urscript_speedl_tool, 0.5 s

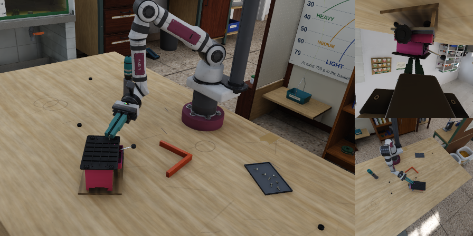R -152 588 915, -28 21 -94, 96 0 -28, 6. Camera 699, 5 49 87, 100 -9 0

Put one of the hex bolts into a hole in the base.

speedl(in_tool([0.001, 0.000, 0.000, 0.00, 0.00, 0.00]), a=5)
rq_move(188)
